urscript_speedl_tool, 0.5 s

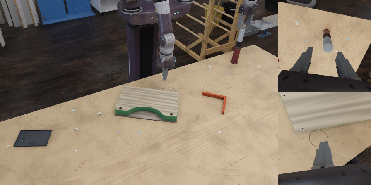R 135 798 1144, 0 100 0, -98 0 18, 0. L 621 631 1449, -1 100 0, 89 1 45, 60. Base. Camera 899, 0 62 78, 100 1 0

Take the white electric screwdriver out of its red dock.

speedl(in_tool([0.000, 0.000, 0.000, 0.00, 0.00, 0.00]), a=5) # right
rq_move(254) # right
speedl(in_tool([0.010, 0.017, 0.075, 0.00, 0.00, 0.00]), a=5) # left
rq_move(92) # left
set_base([0.000, 0.000, 0.000])
